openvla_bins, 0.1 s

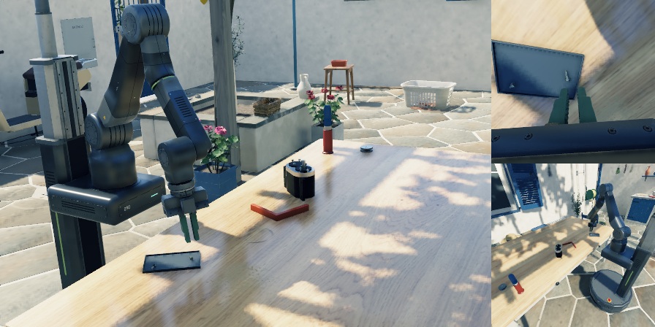R -140 190 1502, 16 96 23, 93 -23 29, 12. Base. Camera 1441, -5 -96 -29

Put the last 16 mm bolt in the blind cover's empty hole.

128 137 130 128 126 127 28 128 128 128
